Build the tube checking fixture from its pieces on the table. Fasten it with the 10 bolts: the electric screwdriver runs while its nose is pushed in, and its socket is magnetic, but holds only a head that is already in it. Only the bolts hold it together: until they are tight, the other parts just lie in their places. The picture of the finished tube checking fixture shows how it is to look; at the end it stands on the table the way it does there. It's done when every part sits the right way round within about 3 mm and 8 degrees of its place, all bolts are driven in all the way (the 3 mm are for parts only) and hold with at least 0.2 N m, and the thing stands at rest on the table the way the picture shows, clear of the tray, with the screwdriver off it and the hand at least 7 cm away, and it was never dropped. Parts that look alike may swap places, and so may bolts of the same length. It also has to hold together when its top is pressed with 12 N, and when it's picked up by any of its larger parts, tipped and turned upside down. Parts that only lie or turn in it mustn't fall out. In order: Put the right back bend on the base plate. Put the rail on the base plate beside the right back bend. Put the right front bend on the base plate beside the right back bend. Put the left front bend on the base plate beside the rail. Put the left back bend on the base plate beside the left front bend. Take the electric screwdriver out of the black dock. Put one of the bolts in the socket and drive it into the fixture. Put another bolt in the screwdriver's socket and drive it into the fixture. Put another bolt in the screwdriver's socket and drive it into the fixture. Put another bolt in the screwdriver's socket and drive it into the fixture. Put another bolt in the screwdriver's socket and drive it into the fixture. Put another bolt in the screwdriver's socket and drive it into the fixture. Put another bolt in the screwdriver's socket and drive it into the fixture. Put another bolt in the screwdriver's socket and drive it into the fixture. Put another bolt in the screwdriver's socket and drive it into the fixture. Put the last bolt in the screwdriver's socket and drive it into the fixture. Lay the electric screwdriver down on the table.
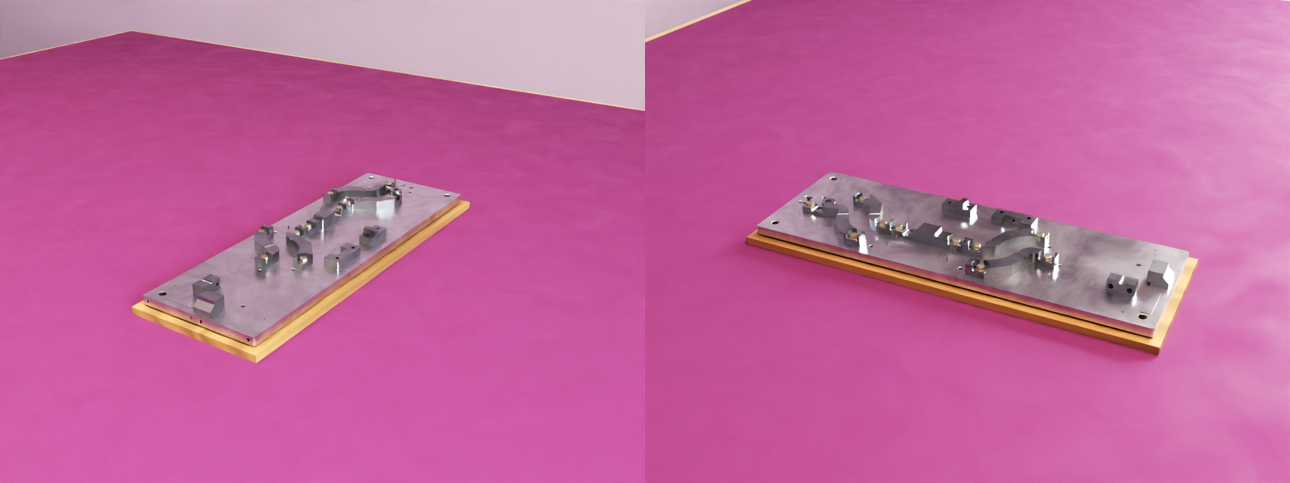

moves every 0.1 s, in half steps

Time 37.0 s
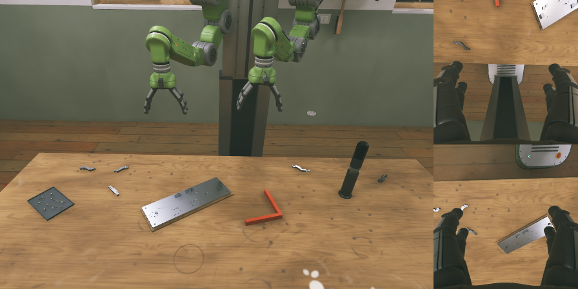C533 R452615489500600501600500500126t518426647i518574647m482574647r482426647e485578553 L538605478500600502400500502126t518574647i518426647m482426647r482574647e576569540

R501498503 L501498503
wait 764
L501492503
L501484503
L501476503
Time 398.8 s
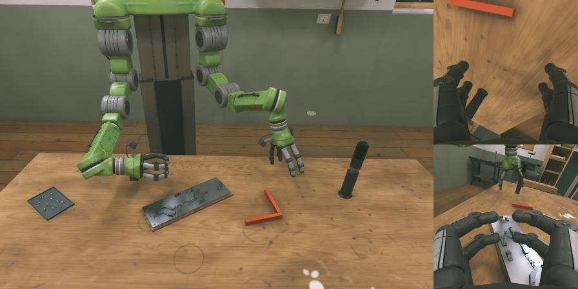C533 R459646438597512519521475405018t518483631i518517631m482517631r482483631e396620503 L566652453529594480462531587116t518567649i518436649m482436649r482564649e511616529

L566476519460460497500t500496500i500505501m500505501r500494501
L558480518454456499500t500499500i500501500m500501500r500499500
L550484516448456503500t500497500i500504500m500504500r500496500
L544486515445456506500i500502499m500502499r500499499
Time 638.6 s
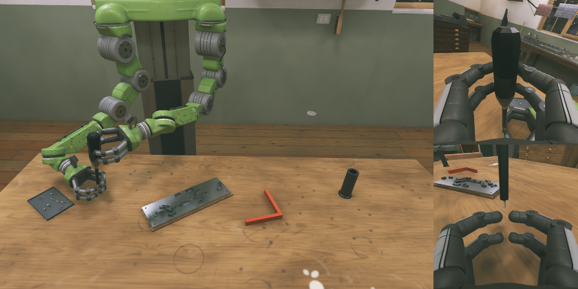C533 R394669428583525449448499415007t518488631i518512631m482512630r482488631e386632523 L405619424426507434434477571027t518521646i518478646m482478646r482521646e482630537

Li501544474m501543475r501459476
Li501544474m501543475r501459476
Li501544474m501543475r501459476
Li501544474m501543475r501459476
Li501544474m501543475r501459476
Li501544474m501543475r501459476
Li501544474m501543475r501459476
Li501544474m501543475r501459476
Li501544474m501543475r501459476
Li501544474m501543475r501459476
Li501544474m501543475r501459476
Li501544474m501543475r501459477
Li501544474m501543475r501459477
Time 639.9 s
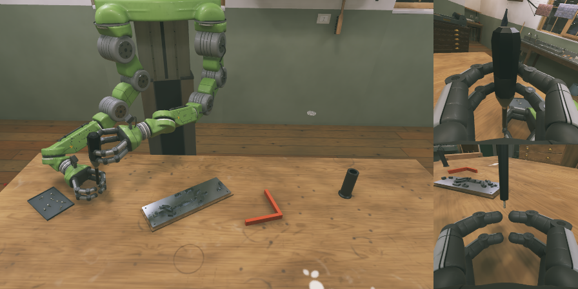C533 R394669428583525449448499415007t518488631i518512631m482512630r482488631e386632523 L405619424426507434434477571027t518521646i518478646m482478646r482521646e482630537

Li501544474m501543475r501459477
Li501544474m501543475r501459476
Li501544474m501543475r501459476
Li501544474m501543475r501459477
Li501544474m501543475r501459477
Li501544474m501543475r501459477
Li501544474m501543475r501459477
Li501544474m501543475r501459477
Li501544474m501543475r501459477
Li501544474m501543475r501459477
Li501544474m501543475r501459477
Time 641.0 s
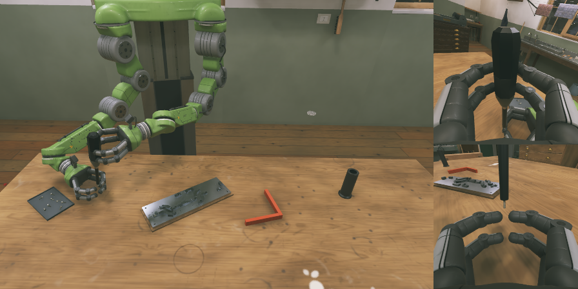C533 R394669428583525449448499415007t518488631i518512631m482512630r482488631e386632523 L405619424426507434434477571027t518521646i518478646m482478646r482521646e482630537

Li501544474m501543475r501459477
Li501544474m501543475r501459477
Li501544474m501543475r501459477
Li501544474m501543475r501459477
Li501544474m501543475r501459477
Li501544474m501543475r501459477
Li501544474m501543475r501459477
Li501544474m501543475r501459477
Li501544474m501543475r501459477
Li501544474m501543475r501459477
Li501544474m501543475r501459477
Li501544474m501543475r501459477
Li501544474m501543475r501459477
Li501544474m501543475r501459477
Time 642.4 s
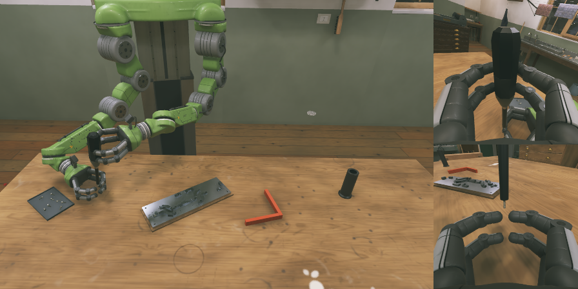C533 R394669428583525449448499415007t518488631i518512631m482512630r482488631e386632523 L405619424426507434434477571027t518521646i518478646m482478646r482521646e482630537

Li501544474m501543475r501459477
Li501544474m501543475r501459477
Li501544474m501543475r501459477
Li501544474m501543475r501459477
Li501544474m501543475r501459477
Li501544474m501543475r501459477
Li501544474m501543475r501459477
Li501544474m501543475r501459477
Li501544474m501543475r501459477
Li501544474m501543475r501459477
Li501544474m501543475r501459477
Li501544474m501543475r501459477
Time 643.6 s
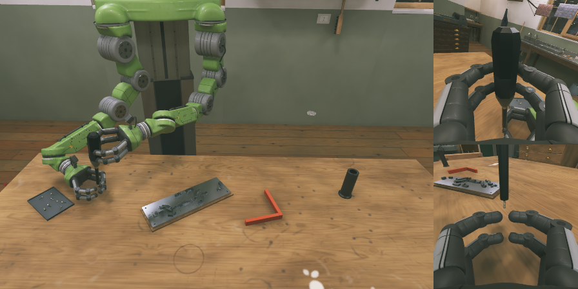C533 R394669428583525449448499415007t518488631i518512631m482512630r482488631e386632523 L405619424426507434434477571027t518521646i518478646m482478646r482521646e482630537

Li501544474m501543475r501459477
Lt499471486i501544474m501543475r501459477
Li501544474m501543475r501459477
Li501544474m501543475r501459477
Li501544474m501543475r501459477
Li501544474m501543475r501459477
Li501544474m501543475r501459477
Li501544474m501543475r501459477
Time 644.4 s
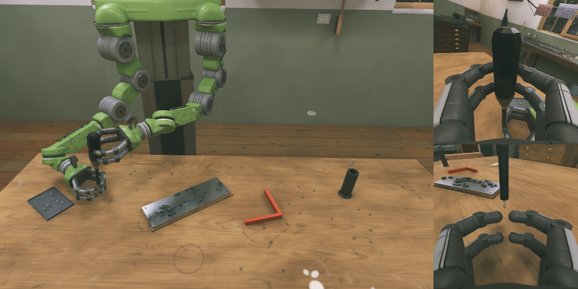C533 R394669428583525449448499415007t518488631i518512631m482512630r482488631e386632523 L405619424426507434434477571027t517521646i518478646m482478646r482521646e482630537

Li501544474m501543475r501459477
Li501544474m501543475r501459477
Li501544474m501543475r501459477
Li501544474m501543475r501459477
Li501544474m501543475r501459477
Li501544474m501543475r501459477
Lt501470486i501544474m501543475r501459477
Li501544474m501543475r501459477
Li501544474m501543475r501459477
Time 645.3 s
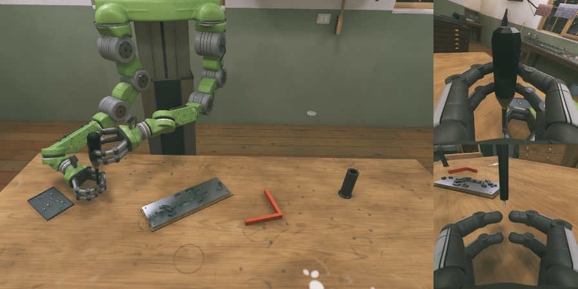C533 R394669428583525449448499415007t518488631i518512631m482512630r482488631e386632523 L405619424426507434434477571027t518521646i518478646m482478646r482521646e482630537

R501494503 L504494502i501544474m501543475r501459477
R501488503 L508492502i501544474m501543475r501459477
R497482503498498505500 L521492498498498499500i501544474m501543475r501459477
R489478504496496514500 L540494494498494495500i501544474m501543475r501459477
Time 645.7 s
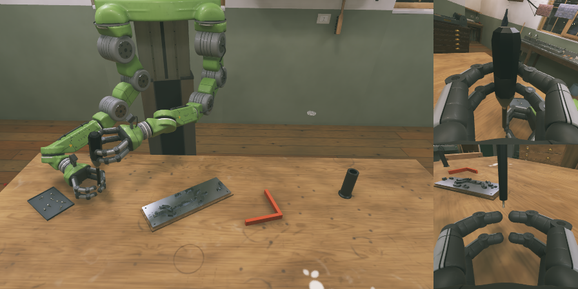C533 R394667428582526450448498414007t518488631i518512631m482511630r482488631e386631524 L407618423426507433433477571027t518521646i518478646m482478646r482521646e482630537

R478478505494492523500 L560496488497492492500i501544474m501543475r501459477
R467480505491486535500 L581498482495490491500i501544474m501543475r501459477
R456484504490480546500t500499500m500501500r500499500 L594504477494488489500t500470485i501544474m501543474r501459477
R447492506489474554500 L598506472494488489500i501544474m501543474r501459477
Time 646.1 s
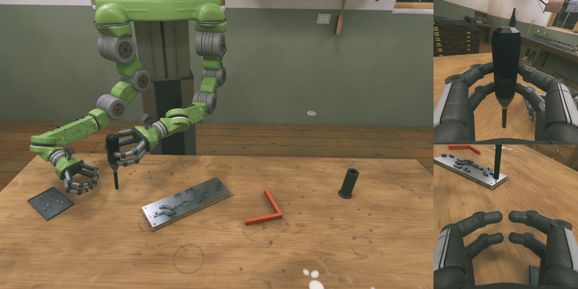C533 R387663428578543455460480411007t518488631i518512631m482512630r482488631e384628521 L424619420432510428427484567027t518521646i518478646m482478646r482521646e486631539

R440498506487468558500 L600510473494488489500i501544474m501543475r501459477
R440500506489462557500 L601512476494486489500i501544474m501543475r501459477
R441500504492458556500i500501500 L602514478494486489500i501544474m501543475r501459477
R440500506495456555500 L600512478494486489500i501544474m501543475r501459477
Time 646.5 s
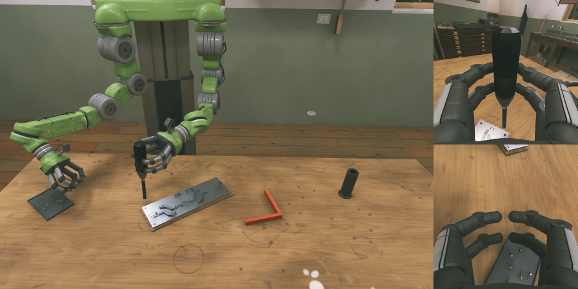C533 R374664429565570470497462407008t518488631i518512631m482512631r482488631e378624514 L446622414440513421420493560027t518521646i518478646m482478646r482521646e490632539

R440500506498454552500 L591512480493488490500i501544474m501543475r501459477
R438500505502450549500 L575518486494490493500i501544474m501543475r501459477
R437502504503446546500t500499500i500501500m500501500r500499500 L552522491496492494500i501544474m501543475r501459477
R438504505507444543500 L531520494497494497500i501544474m501543474r501459477
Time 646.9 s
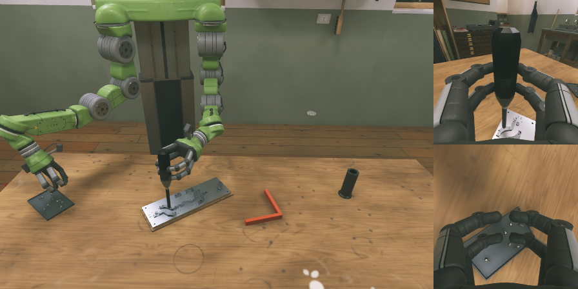C533 R360666430543589489544469416009t518487631i518513631m482513631r482487631e374620504 L462627410446514417416501554027t518521646i518478646m482478646r482521646e493634539

R440504506509446539500 L516514499i501544474m501543474r501459477
R445506506512446536500e493476457 L507512503i501544474m501543474r501459477
R454510505514450528500 L505506504i501544474m501543475r501459477
R464516506512460521500e498492471 Li501544474m501543475r501459477
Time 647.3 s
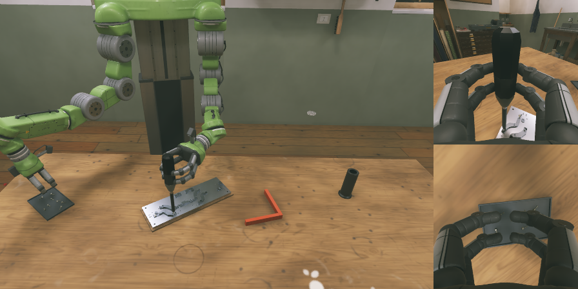C533 R348668432520598509579490440011t518487631i518513631m482513631r482487631e372615495 L464629410448513416415501553027t518521646i518478646m482478646r482521646e493634540

R475524506510472516500 Li501544474m501543475r501459477
R484524506506482511500 Li501544474m501543474r501459477
R492522503504490506500 Li501544474m501543474r501459477
R499516502 Li501544474m501543474r501459477
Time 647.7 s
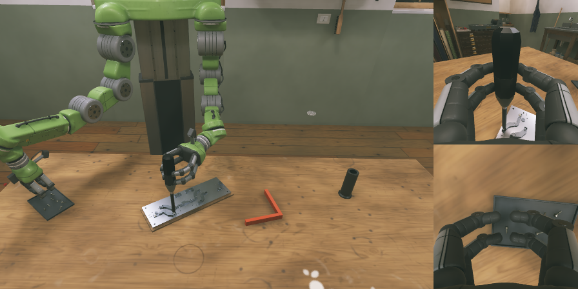C533 R343674433510598517588500452011t518487631i518513631m482513631r482487631e371617492 L464630410448513416415501553027t518521646i518478646m482478646r482521646e493634540

R501508503 Li501544474r501459477
R503504503 Li501544474r501459477
Li501544474r501459477
Li501544474r501459477
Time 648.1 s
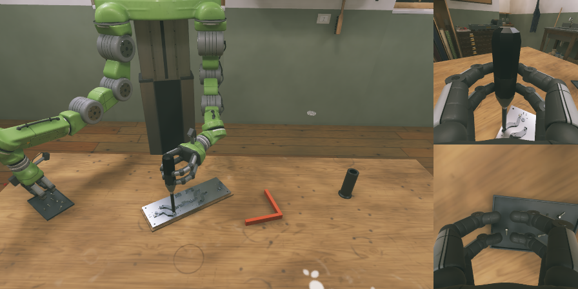C533 R343675433509598518588500452011t518487631i518513631m482513631r482487631e372618492 L464630410448513416415501553027t518521646i518478646m482478646r482521646e493634540

R501496503 Li501544474r501459477
Li501544474r501459477
Li501544474r501459477
Li501544474r501459477
Li501544474r501459477
Li501544474r501459477
Li501544474r501459477
Li501544474r501459477
Li501544474r501459477
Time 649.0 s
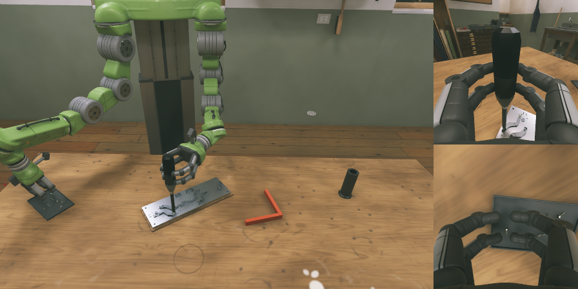C533 R343675433510598517588500452011t518487631i518513631m482513631r482487631e372618492 L464630410448513416415501553027t518521646i518478646m482478646r482521646e493634540

Li501544474r501459477
Lr501459477
Lr501459477
Lr501459477
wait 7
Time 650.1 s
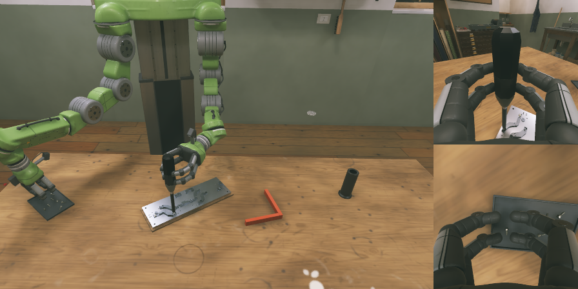C533 R343675433510598517588500452011t518487631i518513631m482513631r482487631e372618492 L464630410448513416415501553027t518521646i518478646m482478646r482521646e493634540

hold
hold
hold
hold
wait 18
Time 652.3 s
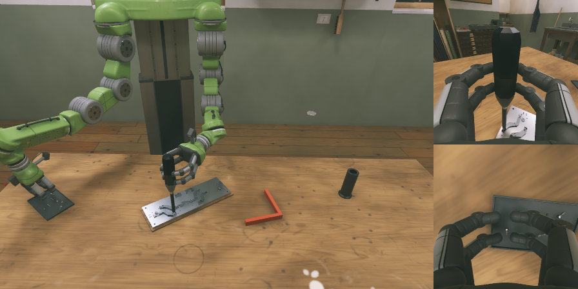C533 R343675433510598517588500452011t518487631i518513631m482513631r482487631e372618492 L464630410448513416415501553027t518521646i518478646m482478646r482521646e493634540

hold
hold
hold
hold
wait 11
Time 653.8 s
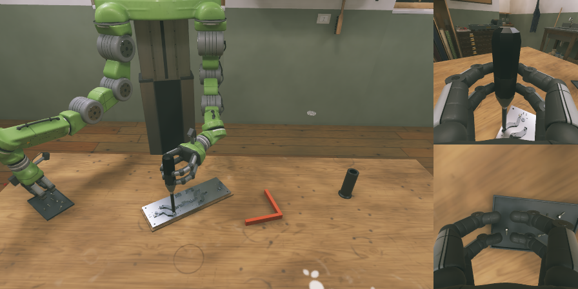C533 R343675433510598517588500452011t518487631i518513631m482513631r482487631e372618492 L464630410448513416415501553027t518521646i518478646m482478646r482521646e493634540

hold
hold
hold
hold
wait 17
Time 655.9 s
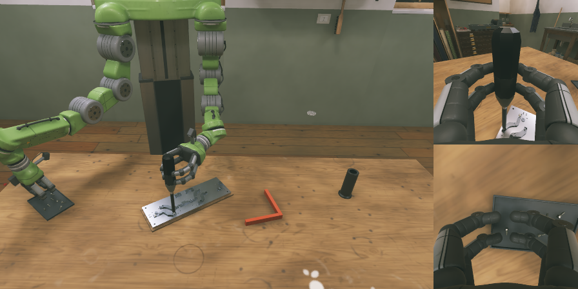C533 R343675433510598517588500452011t518487631i518513631m482513631r482487631e372618492 L464630410448513416415501553027t518521646i518478646m482478646r482521646e493634540

hold
hold
hold
hold
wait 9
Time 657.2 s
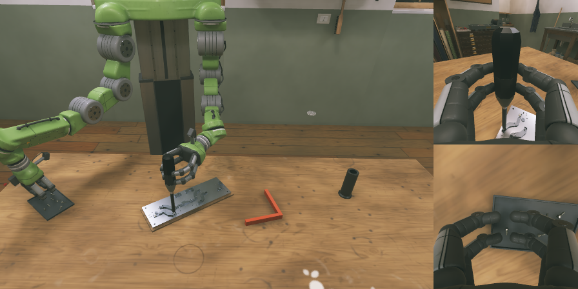C533 R343675433510598517588500452011t518487631i518513631m482513631r482487631e372618492 L464630410448513416415501553027t518521646i518478646m482478646r482521646e493634540

hold
hold
hold
hold
hold
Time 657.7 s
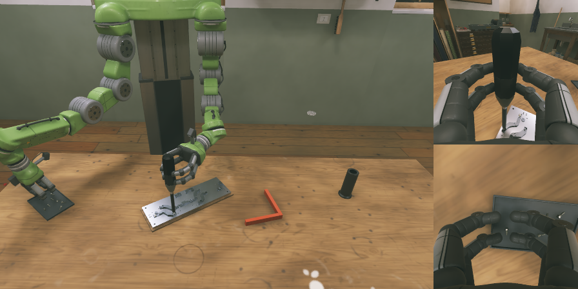C533 R343675433510598517588500452011t518487631i518513631m482513631r482487631e372618492 L464630410448513416415501553027t518521646i518478646m482478646r482521646e493634540

hold
hold
hold
hold
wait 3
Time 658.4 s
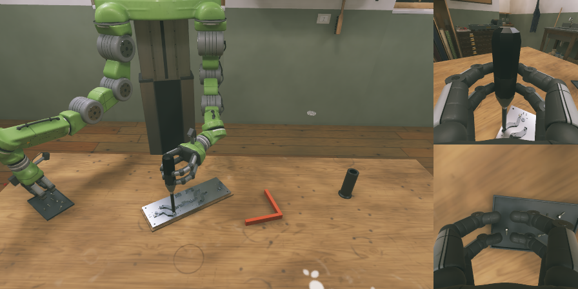C533 R343675433510598517588500452011t518487631i518513631m482513631r482487631e372618492 L464630410448513416415501553027t518521646i518478646m482478646r482521646e493634540

hold
hold
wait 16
Lr500459478
hold
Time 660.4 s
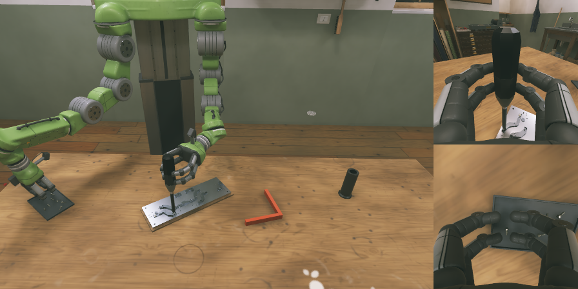C533 R343675433510598517588500452011t518487631i518513631m482513631r482487631e372618492 L464630410448513416415501553027t518521646i518478646m482478646r482521646e493634540

hold
hold
Lr500459477
hold
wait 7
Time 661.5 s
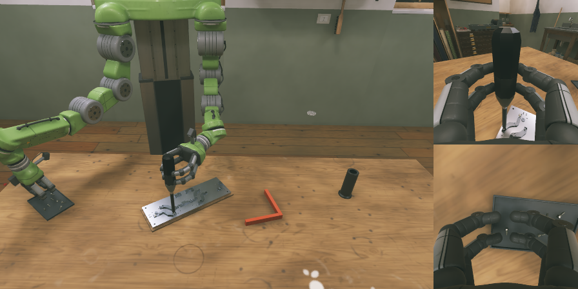C533 R343675433510598517588500452011t518487631i518513631m482513631r482487631e372618492 L464630410448513416415501553027t518521646i518478646m482478645r482521646e493634540

hold
hold
hold
hold
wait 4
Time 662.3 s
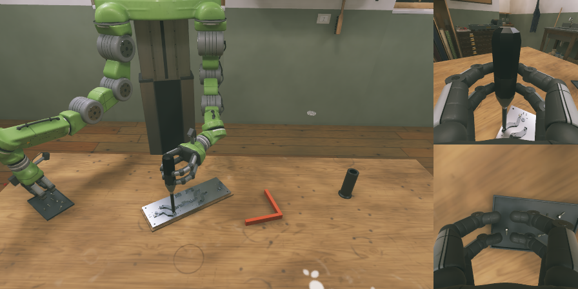C533 R343675433510598517588500452011t518487631i518513631m482513631r482487631e372618492 L464630410448513416415501553027t518521646i518478646m482478645r482521646e493634540

hold
hold
hold
hold
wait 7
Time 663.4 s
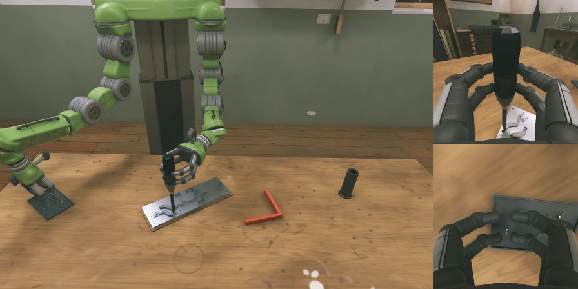C533 R343675433510598517588500452011t518487631i518513631m482513631r482487631e372618492 L464630410448513416415501553027t518521646i518478646m482478645r482521646e493634540

hold
hold
hold
hold
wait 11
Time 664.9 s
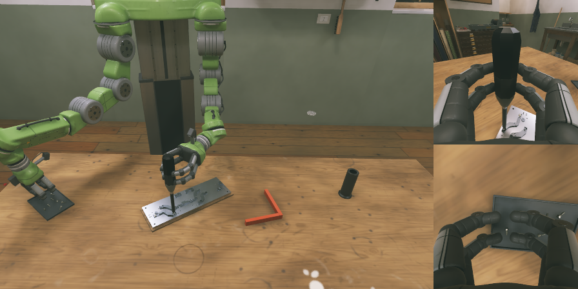C533 R343675433510598517588500452011t518487631i518513631m482513631r482487631e372618492 L464630410448513416415501553027t518521646i518478646m482478646r482521646e493634540

hold
Lr499459477
Lr499459477
Lr499459477
Li499544474m499543475r499459477
Li499544474m499543475r499459477
Li499544474m499543475r499459477
Li499544474m499543475r499459477
Li499544474m499543475r499459477
Li499544474m499543475r499459477
Li499544474m499543475r499459477
Li499544474m499543475r499459477
Li499544474m499543475r499459477
Li499544474m499543475r499459477
Li499544474m499543475r499459477
Li499544474m499543475r499459477
Li499544474m499543475r499459477
Li499544474m499543475r499459477
Li499544474m499543475r499459477
Li499544474m499543475r499459477
Li499544474m499543475r499459477
Li499544474m499543475r499459477
Li499544474m499543475r499459477
Li499544474m499543475r499459477
Li499544474m499543475r499459477
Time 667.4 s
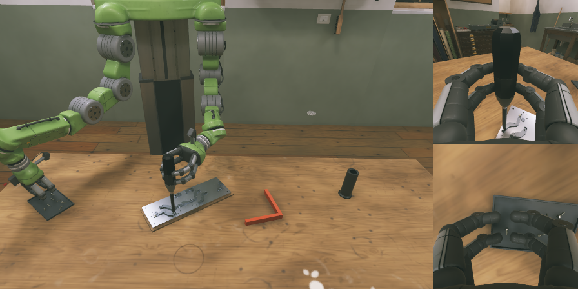C533 R343675433510598517588500452011t518487631i518513631m482513631r482487631e372618492 L464630410448513416415501553027t518521646i518478646m482478646r482521646e493634540

Li499544474m499543475r499459477
Li499544474m499543475r499459477
Lt501470485i499544474m499543475r499459477
Li499544474m499543475r499459477
Li499544474m499543475r499459477
R501500503497494501500 L503498503t500470485i499544474m499543475r499459477
R501502503497488501500t500501500i500499500 Li499544474m499543475r499459477
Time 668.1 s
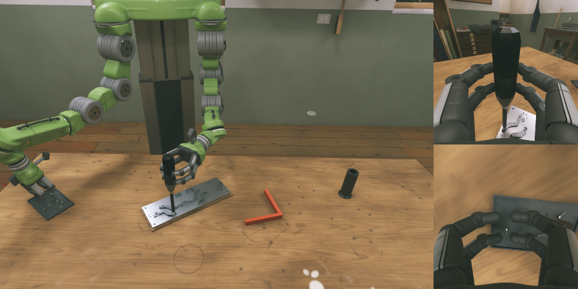C533 R343675433509598517589500454011t518487631i518513631m482513631r482487631e372619492 L464630410448513416415501553027t519521646i518478646m482478646r482521646e493634540

R501504503495480502500m500499500r500501500 L505502504i499544474m499543475r499459477
R499504502494472504500 L503506503500500500500i499544474m499543475r499459477
R500506504495472502500 L501508503i499544474m499543475r499459477
R500508504495476502500 L501508503i499544474m499543475r499459477
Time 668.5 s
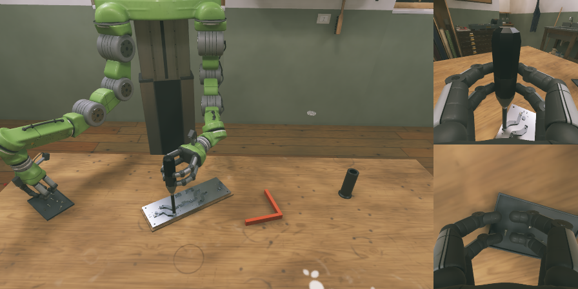C533 R343677433505599515596500471009t518488631i518513631m482513631r482487631e373622494 L465632410448514416415501553027t519521646i518478646m482478646r482521646e493635540

R501508503497486501500 L501506503i499544474m499543475r499459477
R501506503 L501502503i499544474m499543475r499459477
Li499544474m499543475r499459477
Li499544474m499543475r499459477
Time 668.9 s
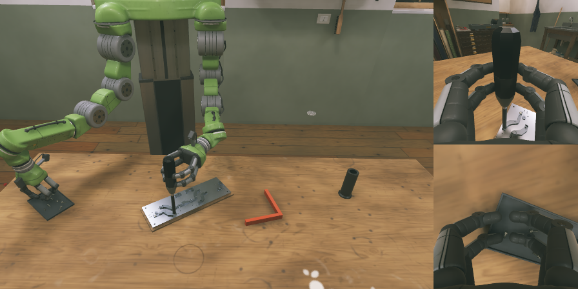C533 R343679433504599514597500477009t518488631i518513631m482512631r482488630e374624494 L465632410448513416415501553027t519521646i518478646m482478646r482521646e493635540

Rt500502500i500498500m500498500r500501500 Li499544474m499543475r499459477
Rt500505500i500495500m500495500r500505500 L503502503i499544474m499543475r499459477
Ri500495500 Li499544474m499543475r499459477
Rt500504500i500495500m500495500r500505500 L501502503i499544474r499459477
Rt500504500i500495500m500495500r500505500 Lr499459477
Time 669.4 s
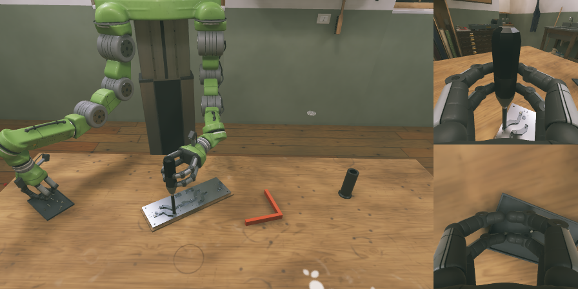C533 R343679433504599514597500476000t518492631i518508631m482508631r482492630e374624494 L465632410448513416415501553027t519521646i518478646m482478646r482521646e493635540

Rt500500499i500498499m500499499r500501499
Rt500502498i500496497m500496498r500504498
Ri500496497r500504497
Rt500503499i500496498m500495498r500505498
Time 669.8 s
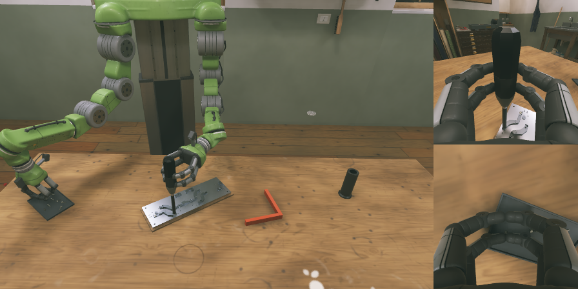C533 R343679433504599514597500476000t518493630i518506630m482507630r482493630e374624494 L465632410448513416415501553027t519521646i518478646m482478646r482521646e493635540

R502496501i500496498
R502494501
R502490501
R501488503
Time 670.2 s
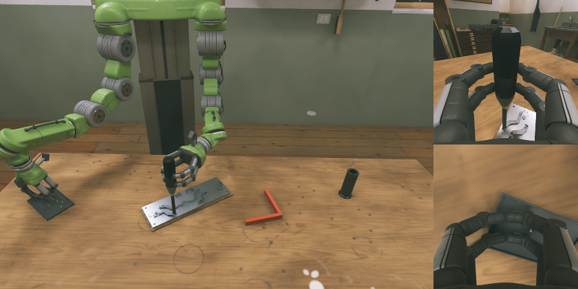C533 R343678433504599514597500477000t518494630i518506630m482507631r482493631e374623494 L465632410448513416415501553027t519521646i518478646m482478646r482521646e493635540

R502488501
R502490501
R502492501
hold
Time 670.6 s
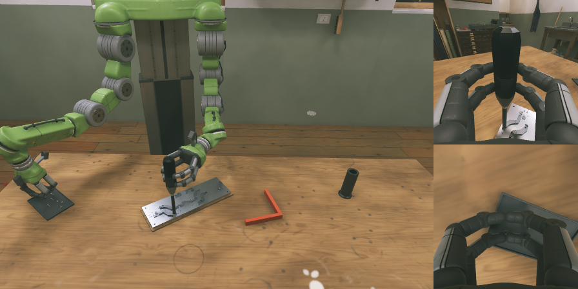C533 R343676433504599514597500476000t518494630i518506630m482507631r482493631e374622494 L465632410448513416415501553027t519521646i518478646m482478646r482521646e493635540

hold
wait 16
R501494503
R501490503 L501506503
R504484502 L501508503
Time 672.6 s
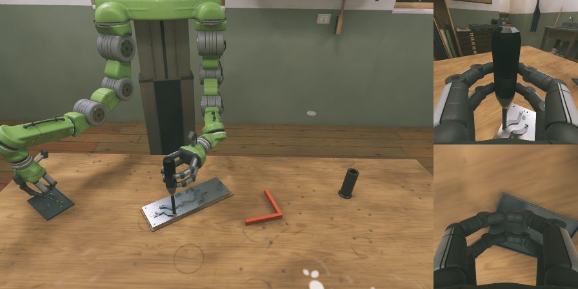C533 R343675433504599514597500476000t518494630i518506630m482507631r482493631e374622494 L465633410448513416415502553027t519521646i518478646m482478646r482521646e493635540

R508482502499504502500 L503510503
R511482501499510502500 L503510503
R517482501499514502500 L501510503
R523480497499520502500 L501510503
